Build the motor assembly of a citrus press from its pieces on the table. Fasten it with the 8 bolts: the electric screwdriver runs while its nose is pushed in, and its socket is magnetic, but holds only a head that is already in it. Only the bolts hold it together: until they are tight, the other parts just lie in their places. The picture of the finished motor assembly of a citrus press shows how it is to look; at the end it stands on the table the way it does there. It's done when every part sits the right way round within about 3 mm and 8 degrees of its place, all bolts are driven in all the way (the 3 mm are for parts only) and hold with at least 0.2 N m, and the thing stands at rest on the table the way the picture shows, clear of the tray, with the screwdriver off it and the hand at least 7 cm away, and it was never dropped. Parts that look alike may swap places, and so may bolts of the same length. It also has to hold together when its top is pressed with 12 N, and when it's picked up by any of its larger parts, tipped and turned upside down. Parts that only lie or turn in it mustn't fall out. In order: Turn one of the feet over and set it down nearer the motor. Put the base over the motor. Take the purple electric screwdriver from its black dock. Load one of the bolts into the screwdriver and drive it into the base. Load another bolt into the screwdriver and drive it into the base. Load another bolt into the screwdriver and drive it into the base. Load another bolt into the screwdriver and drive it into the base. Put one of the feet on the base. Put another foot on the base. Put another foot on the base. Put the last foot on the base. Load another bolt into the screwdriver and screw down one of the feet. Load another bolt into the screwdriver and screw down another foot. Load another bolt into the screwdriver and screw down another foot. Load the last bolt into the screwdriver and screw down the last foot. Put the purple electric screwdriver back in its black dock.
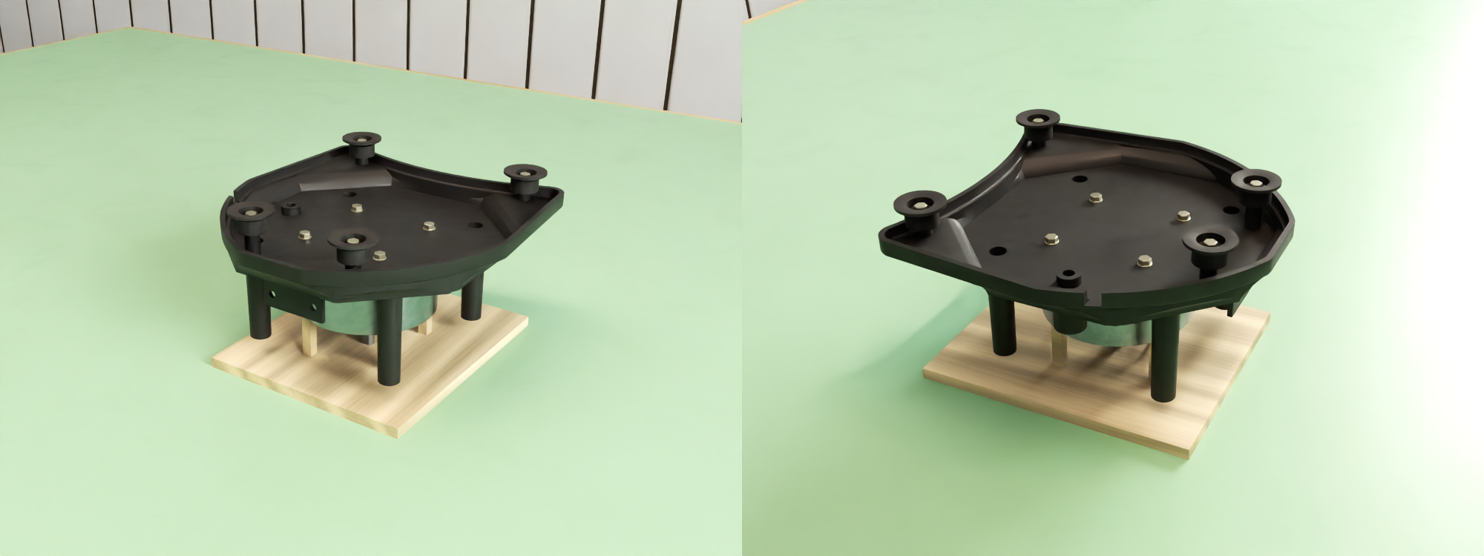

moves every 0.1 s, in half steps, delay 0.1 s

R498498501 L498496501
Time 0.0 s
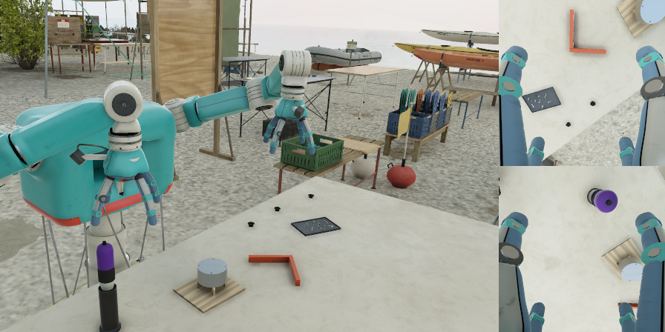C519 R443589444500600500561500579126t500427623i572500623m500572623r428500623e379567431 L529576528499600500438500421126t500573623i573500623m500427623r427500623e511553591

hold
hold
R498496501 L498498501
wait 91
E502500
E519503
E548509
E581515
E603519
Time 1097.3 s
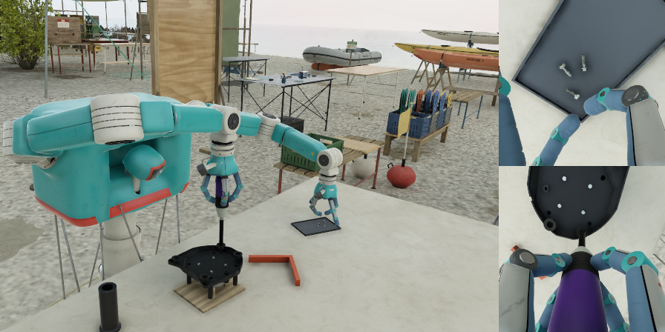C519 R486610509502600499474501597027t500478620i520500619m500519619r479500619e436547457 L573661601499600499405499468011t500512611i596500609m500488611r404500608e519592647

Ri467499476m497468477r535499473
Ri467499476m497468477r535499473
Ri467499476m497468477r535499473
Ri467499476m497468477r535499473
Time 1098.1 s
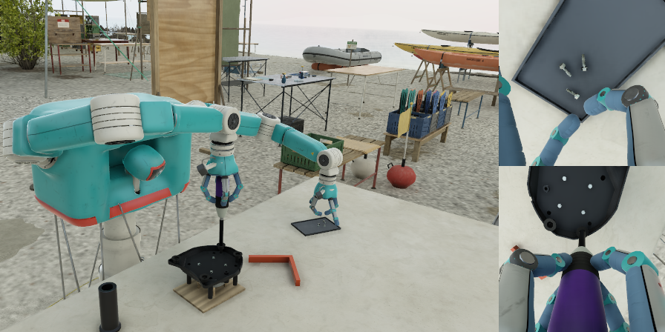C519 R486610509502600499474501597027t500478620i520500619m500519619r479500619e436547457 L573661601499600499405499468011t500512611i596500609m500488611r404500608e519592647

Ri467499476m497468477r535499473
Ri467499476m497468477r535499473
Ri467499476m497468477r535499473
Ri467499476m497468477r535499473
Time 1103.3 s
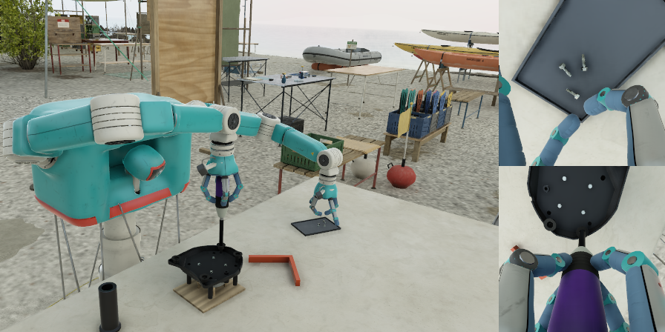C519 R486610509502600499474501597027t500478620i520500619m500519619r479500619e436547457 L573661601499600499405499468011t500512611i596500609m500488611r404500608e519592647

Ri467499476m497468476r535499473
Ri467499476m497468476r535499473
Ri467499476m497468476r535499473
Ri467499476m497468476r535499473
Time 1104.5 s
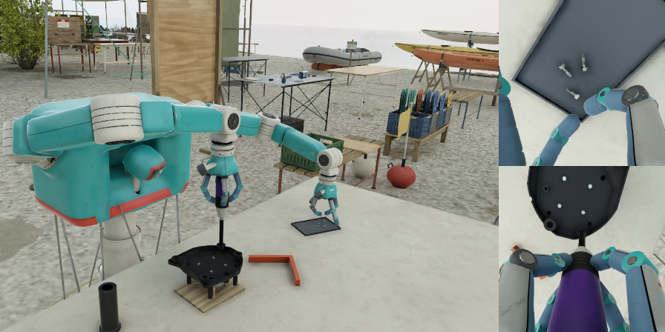C519 R486610509502600499474501597027t500478620i520500619m500519619r479500619e436547457 L573661601499600499405499468011t500512611i596500609m500488611r404500608e519592647

Ri467499476m497468476r535499473
Ri467499476m497468476r535499472
Ri467499476m497468476r535499472
Ri467499476m497468476r535499473
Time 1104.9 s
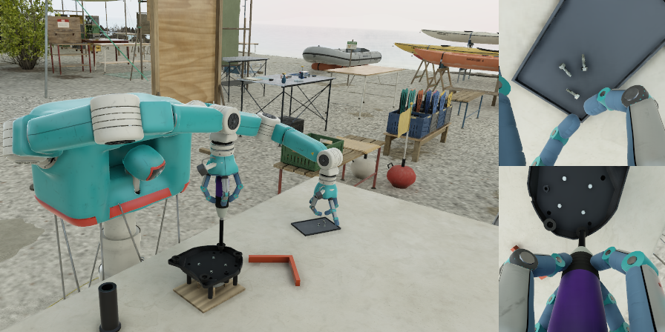C519 R486610509502600499474501597027t500478620i520500619m500519619r479500619e436547457 L573661601499600499405499468011t500512611i596500609m500488611r404500608e519592647

Ri467499476m497468476r535499473
Ri467499476m497468476r535499473
Ri467499476m497468476r535499473
Ri467499476m497468476r535499473
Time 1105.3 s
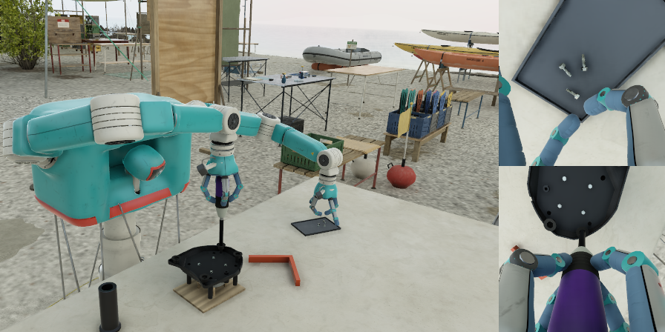C519 R486610509502600499474501597027t500478620i520500619m500519619r479500619e436547457 L573661601499600499405499468011t500512611i596500609m500488611r404500608e519592647

Ri467499476m497468476r535499473
Ri467499476m497468476r535499473
Ri467499476m497468476r535499473
Ri467499476m497468476r535499473
Ri467499476m497468476r535499473
Ri467499476m497468476r535499473
Ri467499476m497468476r535499473
Ri467499476m497468476r535499473
Ri467499476m497468476r535499473
Ri467499476m497468476r535499473
Ri467499476m497468476r535499473
Ri467499476m497468476r535499473
Ri467499476m497468476r535499473
Ri467499476m497468476r535499473
Ri467499476m497468476r535499473
Ri467499476m497468476r535499473
Ri467499476m497468476r535499473
Ri467499476m497468476r535499473
Ri467499476m497468476r535499473
Ri467499476m497468476r535499473
Ri467499476m497468476r535499473
Ri467499476m497468476r535499473
Ri467499476m497468476r535499473
Ri467499476m497468476r535499473
Ri467499476m497468476r535499473
Ri467499476m497468476r535499473
Ri467499476m497468476r535499473
Ri467499476m497468476r535499473
Ri467499476m497468476r535499473
Ri467499476m497468476r535499473
Ri467499476m497468476r535499473
Ri467499476m497468476r535499473
Ri467499476m497468476r535499473
Ri467499476m497468476r535499473
Ri467499476m497468476r535499473
Ri467499476m497468476r535499473
Ri467499476m497468476r535499473
Ri467499476m497468476r535499473
Ri467499476m497468476r535499473
Ri467499476m497468476r535499473
Ri467499476m497468476r535499473
Ri467499476m497468476r535499473
Ri467499476m497468476r535499473
Ri467499476m497468476r535499473
Ri467499476m497468476r535499473 L502500499
Ri467499476m497468476r535499473 L503504497500502500500
Ri467499476m497468476r535499473 L506510492500504500500
Ri467499476m497468476r535499473 L507516487499506498500
Ri467499476m497468476r535499473 L507520489499506498500
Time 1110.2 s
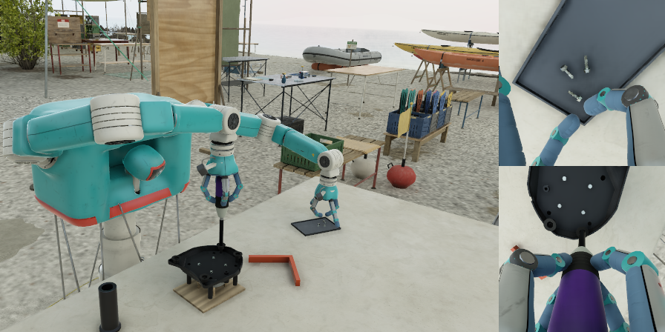C519 R486610509502600499474501597027t500478620i520500619m500519619r479500619e436547457 L574663600499600499405499470011t500512611i596500609m500488611r404500608e520595645

Ri467499476m497468476r535499473 L505522494500504500500
Ri467499476m497468476r535499473 L501518497
Ri467499476m497468476r535499473 L500512500
Ri467499476m497468476r535499473 L500506500
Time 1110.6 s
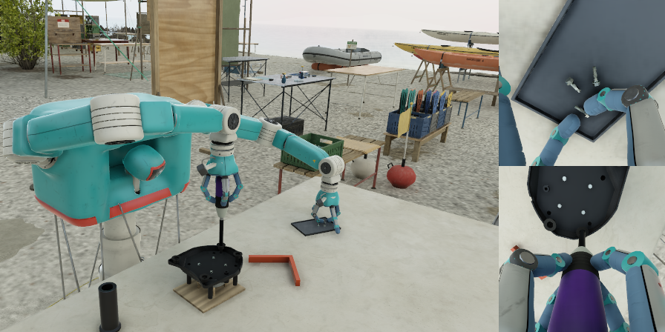C519 R486610509502600499474501597027t500478620i520500619m500519619r479500619e436547457 L576667599500600499404499472010t500512611i596500609m500489610r404500608e520597643

Ri467499476m497468476r535499473
Ri467499476m497468476r535499473
Ri467499476m497468476r535499473 Lt500496500m500502502
Ri467499476m497468476r535499473 Lt500495500m500503502
Ri467499476m497468476r535499473 Lt500495500
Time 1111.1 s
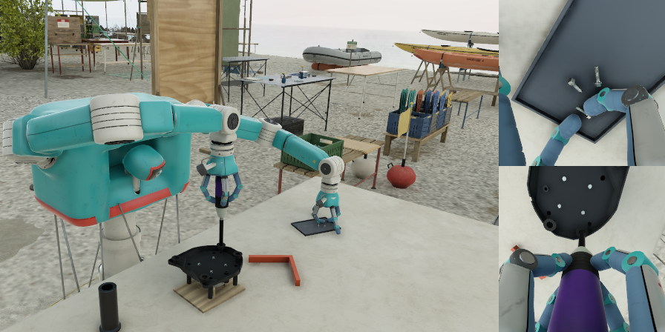C519 R486610509502600499474501597027t500478620i520500619m500519619r479500619e436547457 L576668599500600499404500472004t500509611i596500609m500491610r404500608e520597643

Ri467499476m497468476r535499473 L496504501t500495500m500503501
Ri467499476m497468476r535499473 Lt500495500m500504501
Ri467499476m497468476r535499473
Ri467499476m497468476r535499473 Lt500499499m500502499r500500501
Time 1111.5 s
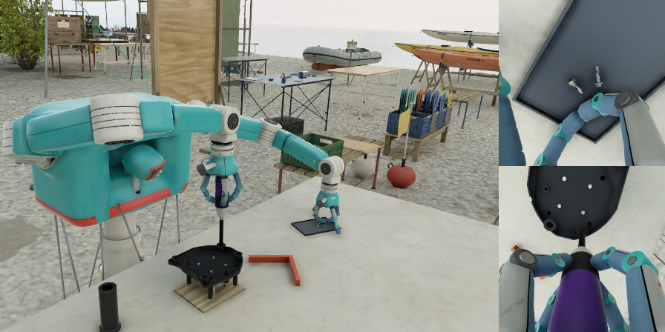C519 R486610509502600499474501597027t500478620i520500619m500519619r479500619e436547457 L576667599500600499404500472000t500505612i596500609m500493612r404500608e520597643

Ri467499476m497468476r535499473 Lt500498497i497500502m500504496r503500503
Ri467499476m497468476r535499473 Li495500504r505500504
Ri467499476m497468476r535499473 Li495500504r506500505
Ri467499476m497468476r535499473 Li495500504r504500503
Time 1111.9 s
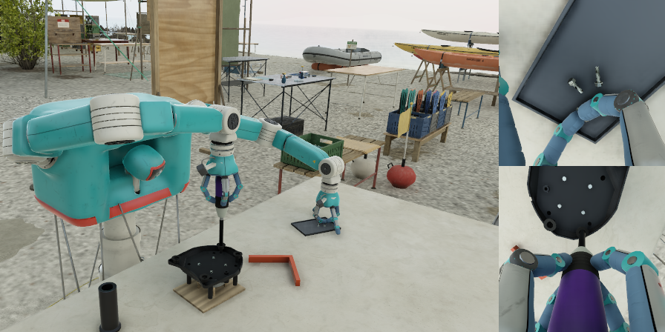C519 R486610509502600499474501597027t500478620i520500619m500519619r479500619e436547457 L576668599500600499404500472000t500505610i592500612m500493610r410500614e520597643

R500504500i467499476m497468476r535499473 Lt500498499i495500504r502500501
Ri467499476m497468476r535499473 L496502501i494500504
Ri467499476m497468476r535499473 L496492501r501500501
Ri467499476m497468476r535499473 L496480501
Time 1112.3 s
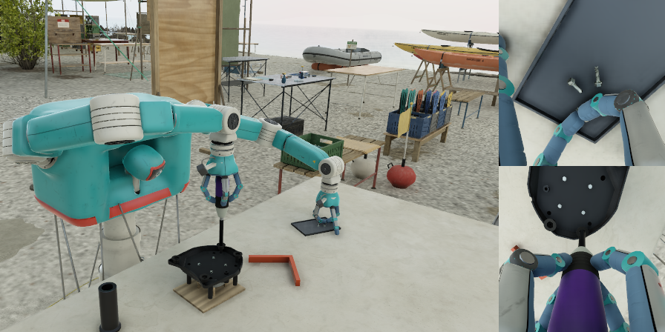C519 R486610509502600499474501597027t500478620i520500619m500519619r479500619e436547457 L576668599500600500404500472000t500505611i588500615m500494610r412500615e520597643

Ri467499476m497468476r535499473 L498470501i496500503
Ri467499476m497468476r535499473 L500466500i496500502
Ri467499476m497468476r535499473 L502478499
Ri467499476m497468476r535499473 L499490498i499500500
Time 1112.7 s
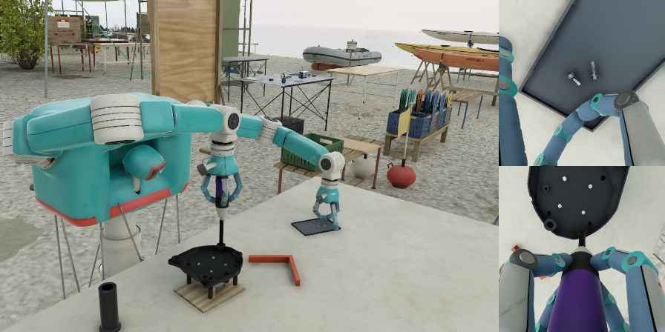C519 R486610509502600499474501597027t500478620i520500619m500519619r479500619e436547457 L575662599500600499404499472000t500505611i582500619m500494610r412500616e521594644

Ri467499476m497468476r535499473 Li499500500
Ri467499476m497468476r535499473
Ri467499476m497468476r535499473
Ri467499476m497468476r535499473
Ri467499476m497468476r535499473
Ri467499476m497468476r535499473
Ri467499476m497468476r535499473
Ri467499476m497468476r535499473
Ri467499476m497468476r535499473
Ri467499476m497468476r535499473
Ri467499476m497468476r535499473
Ri467499476m497468476r535499473
Ri467499476m497468476r535499473
Ri467499476m497468476r535499473
Ri467499476m497468476r535499473 Lm500504497
Ri467499476m497468476r535499473
Ri467499476m497468476r535499473
Ri467499476m497468476r535499473
Ri467499476m497468476r535499473
Ri467499476m497468476r535499473
Ri467499476m497468476r535499473
Ri467499476m497468476r535499473
Ri467499476m497468476r535499473
Ri467499476m497468476r535499473
Ri467499476m497468476r535499473
Ri467499476m497468476r535499473
R497500499i467499476m497468476r535499473 L497488497499492503500
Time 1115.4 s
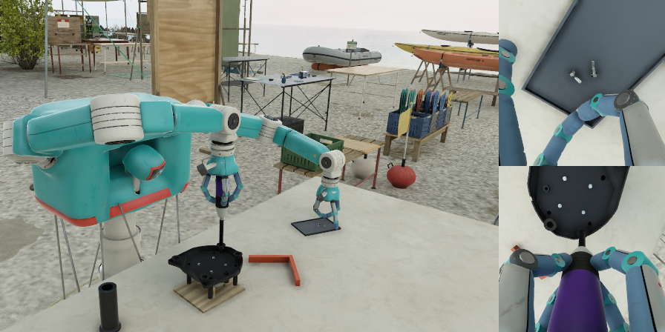C519 R486610509502600499474501597027t500478620i520500619m500519619r479500619e436547457 L575662599499600499404499472000t500505611i581500619m500494610r412500616e521594644

R497492499i467499476m497468476r535499473 L491474492495482506500
R499486498500498500500i467499476m497468476r535499473 L479452479489464512500
R500482500502498499500i467499476m497468476r535499473 L462438466485446519500
R504474499506492494500i467499476m497468476r535499473 L448446449487436527500
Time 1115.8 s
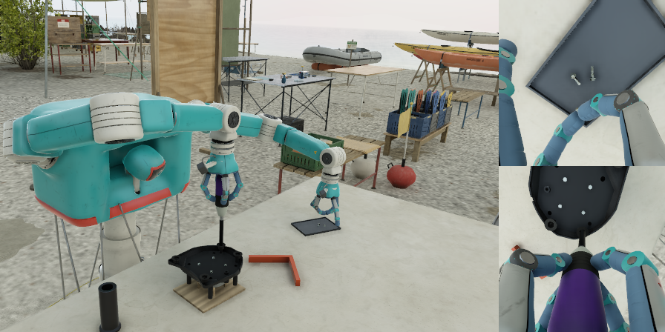C519 R486609508502600500473500596027t500478620i520500619m500519619r479500619e436547456 L571654594492599491415489449000t500505610i581500619m500494610r412500616e520591646

R507466496509486489500i467499476m497468476r535499473 L439464437489434533500
R508470493513482488500i467499476m497468476 L434480430490434535500
R511476495516478484500i467499476m497468476 L430488430492434536500e495526497
R513488494519474481500i467499476m497468476 L426488431492434536500
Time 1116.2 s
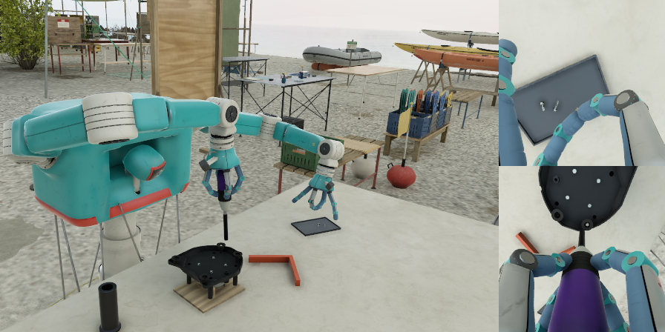C519 R489603507510599510461495592027t500478620i520500619m500519619r479500619e432547451 L557649579475594476454467417000t500505610i581500619m500494610r412500616e520594645

R514496491521472481500i467499476m497468476 L424486430492434536500
R513502489523470480500i467499476m497468476 L425486429495436537500
R513504489523470478500i467499476m497468476 L426486431499440542500
R514504491523470478500i467499476m497468476 L426486431502444547500
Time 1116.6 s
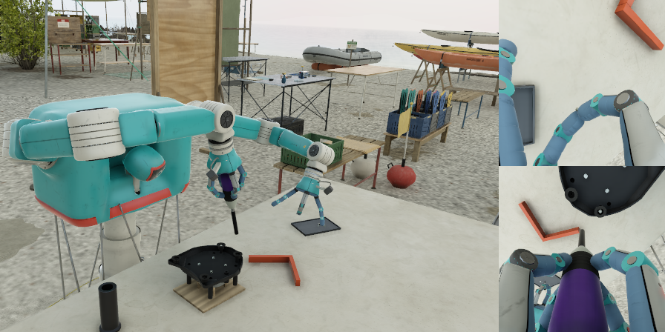C519 R492604506520593530441488580027t500478620i520500619m500519619r479500619e428556442 L541646563465584460507459409000t500505610i581500619m500494610r412500616e519598645

R514504491523470478500i467499476m497468476 L428486430505446551500
R518502497521472481500i467499476m497468476 L430486430506448553500
R520498502518476484500i467499476m497468476 L430484430507450555500
R523494512516478484500i467499476m497468476 L429484432507452555500
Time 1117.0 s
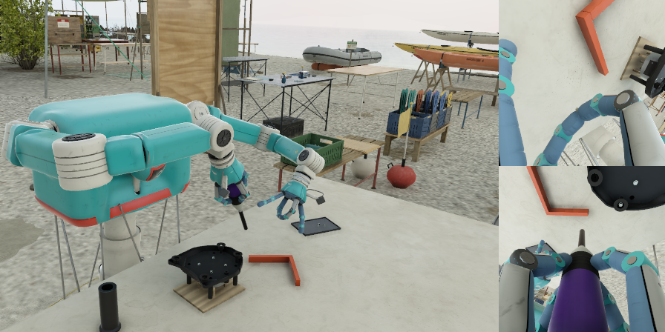C519 R496606505525585547425486565027t500478620i520500619m500519619r479500619e425566437 L527644550454572449549472417000t500505611i581500619m500494610r412500616e519605641

R522492518514482485500i467499476m497468476r535499474 L430484436507454550500
R520492517510488491500i467499476m497468476r535499474 L443488451506462540500
R514492517505494496500i467499476m497468476 L463490470502474527500
R509490516i467499476m497468476 L483494484500486515500
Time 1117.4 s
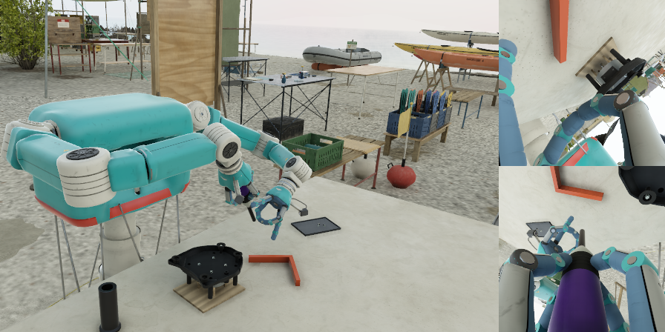C519 R501605508525578557417487555027t500478620i520500619m500519619r479500619e427571439 L514641537449559437577497436000t500505611i581500619m500494610r412500616e517609640

R507488515i467499476m497468476
R503490510i467499476m497468476 L498496501
Ri467499476m497468476
Ri467499476m497468476
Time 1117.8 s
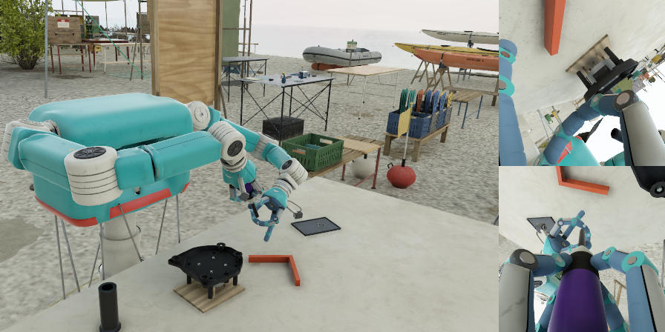C519 R502604511525578557417487554027t500478620i520500619m500519619r479500619e429570440 L513641536449557435579501439000t500505611i581500619m500494610r412500616e517610639

Ri467499476m497468476
Ri467499476m497468476
Ri467499476m497468476
Ri467499476m497468476
Ri467499476m497468476
Ri467499476m497468476
Ri467499476m497468476
Rt500524486i467499476m497468476
Ri467499476m497468476
Ri467499475m497468475r535499473
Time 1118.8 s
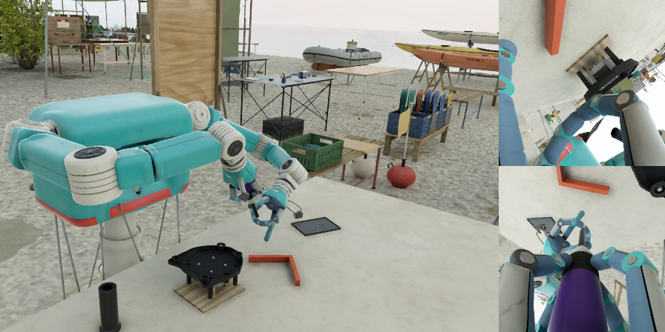C519 R502604511525578557417487554028t500478620i520500619m500519619r479500619e429570440 L513641536449557435579501439000t500505611i581500619m500494610r412500616e517610639

Ri467499475m497468475r535499473
Ri467499475m497468476r535499473
Ri467499475m497468476r535499473
Ri467499475m497468476r535499473
Ri467499475m497468476r535499473
Ri467499475m497468476r535499473
Rt500524485i467499475m497468476r535499473
Ri467499475m497468476r535499473
Ri467499475m497468476r535499473
Ri467499475m497468476r535499473
Ri467499475m497468476r535499473
Ri467499475m497468476r535499473
Ri467499475m497468476r535499473
Ri467499475m497468476r535499473
Ri467499475m497468476r535499473
Ri467499475m497468476r535499473
Ri467499475m497468476r535499473 Lm500504498
Ri467499475m497468476r535499473
Ri467499475m497468476r535499473
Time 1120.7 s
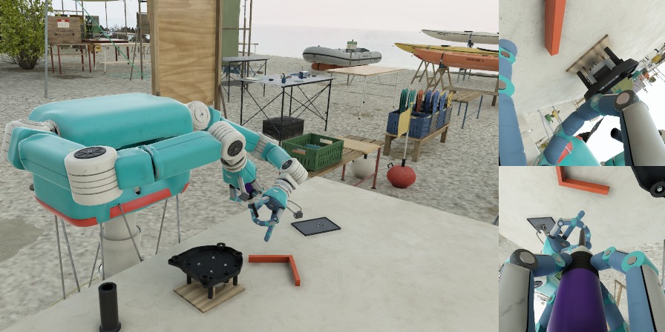C519 R502604511525578557417487554028t500478620i520500619m500519619r479500619e429570440 L513641536449557435579501439000t500505611i581500619m500494610r412500616e517610639

Ri467499475m497468476r535499473
Ri467499475m497468476r535499473
Ri467499475m497468476r535499473
Ri467499475m497468476r535499473 Lt500497498
Ri467499475m497468476r535499473
Ri467499475m497468476r535499473
Ri467499475m497468476r535499473
Ri467499475m497468476r535499473 Lm500504497
Ri467499476m497468476r535499474
Ri467499476m497468476r535499474
Ri467499475m497468476r535499473
Ri466499475m497468476r535499473
Ri467499475m497468476r535499473
Ri467499475m497468476r535499473
Ri467499475m497468476r535499473
Ri467499476m497468476r535499474
Ri467499476m497468476r535499474
Ri466499475m497468476r535499473
Ri466499475m497468476r535499473
Ri467499475m497468476r535499473
Ri467499476m497468477r535499474
Ri467499476m497468477r535499474
Ri466499475m497468476r535499473
Ri466499475m497468476r535499473
Ri466499476m497468477r535499474
Ri467499476m497468477r535499474
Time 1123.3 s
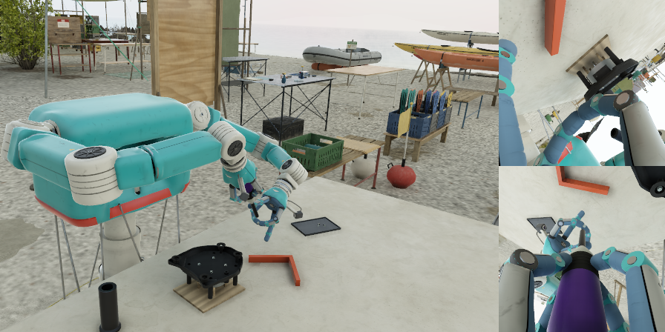C519 R502604511525578557417487554028t500478620i521500619m500519619r479500619e429570440 L513641536449557435579501439000t500505611i581500619m500494611r412500616e517610639

Ri466499475m497468476r535499474
Ri466499475m497468476r535499474
Ri466499475m497468476r535499474
Ri466499475m497468476r535499474
Ri466499475m497468476r535499474
Ri466499475m497468476r535499474
Ri466499475m497468476r535499474
Ri466499475m497468476r535499474
Ri466499475m497468476r535499474
Ri466499475m497468476r535499474
Ri466499475m497468476r535499474
Ri466499475m497468477r535499474
Ri466499475m497468477r535499474
Ri466499475m497468476r535499474
Ri466499475m497468476r535499474
Ri466499475m497468477r535499474
Ri466499475m497468477r535499474
Ri466499475m497468477r535499474
Ri466499475m497468477r535499474
R499496503499498498500i466499475m497468477r535499474
R499502504499494496500i466498475m497468477r535499474
R500508506498492494500i466498475m497468477r535499474
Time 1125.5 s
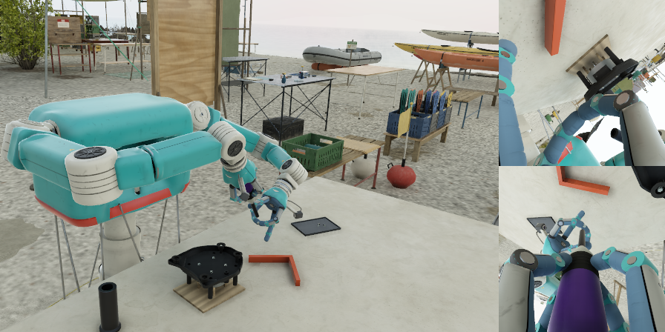C519 R502605511525578557416488553028t500478620i520500619m500519619r479500619e429571441 L513641536449557435579500439000t500505611i581500619m500494611r412500616e517610639

R500514508498488492500i466498475m497468477r535499474
R499518511497488490500i466498475m497468477r535498474
R499516511497490490500i466498475m497468477r535498474
R499512511498494494500i466498475m497468477r535498474
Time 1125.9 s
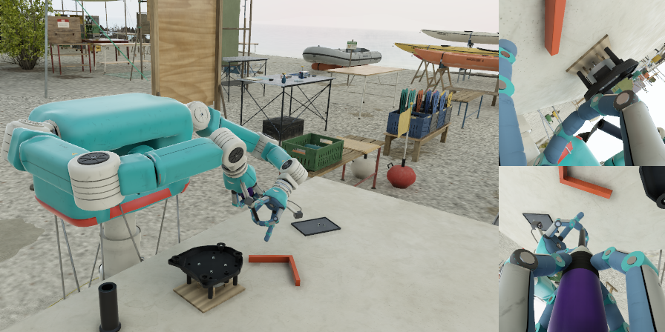C519 R503609513525578558411495546028t500478620i520500619m500519619r479500619e430574441 L513641536449557435579501439000t500505611i581500619m500494611r412500616e517610639

R500506508i466498475m497468477r535498474
R500502506i466498475m497468477r535498474
Ri466498475m497468477r535498474
Ri466498475m497468477r535498474 L498494501
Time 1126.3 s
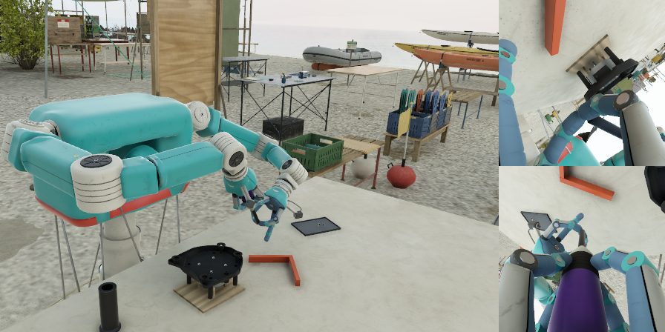C519 R503611514525578558411495545028t500478620i520500619m500519619r479500619e430575442 L513641536449557435579501439000t500505611i581500619m500494611r412500616e517610639

Ri466498475m497468477r535498474
Ri466498475m497468477r535498474
Ri466498475m497468477r535498474
Ri466498475m497468477r535498474
Ri466498475m497468477r535498474
Ri466498475m497468477r535498474
Ri466498475m497468477r535498474
Ri466498475m497468477r535498474
Ri466498475m497468477r535498474
R501496502i466498475m497468477r535498474
Ri466498475m497468477r535498474
R501496502i466498475m497468477r535498474
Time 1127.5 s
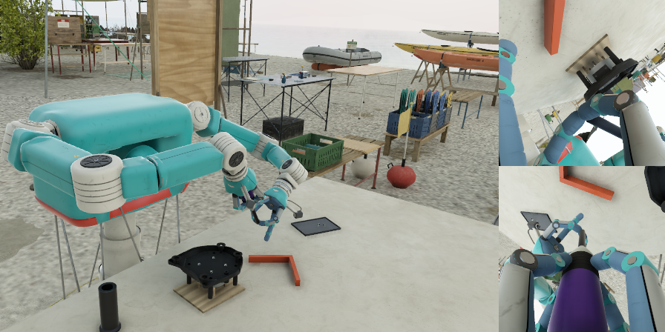C519 R503611514525577558411495545028t500478620i520500619m500519619r479500619e430575442 L513641536449557435579501439000t500505611i581500619m500494611r412500616e517610639

R499498503i466498475m497468477r535498474
R499498504i466498475m497468477r535498474
R499498504i466498474m497468476r535498474
R499498503i466498474m497468476r535498474
